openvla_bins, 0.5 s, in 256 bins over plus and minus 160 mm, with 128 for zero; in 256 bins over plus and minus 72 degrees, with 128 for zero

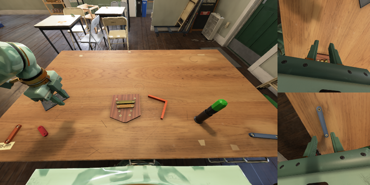R 669 152 386, 0 60 80, 13 -79 60, 38. L -342 31 417, 0 60 80, -5 -80 60, 29. Base. Camera 535, 0 -60 -80

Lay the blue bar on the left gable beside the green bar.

128 158 167 128 124 124 89 128 128 128 127 128 128 68 128 128 128
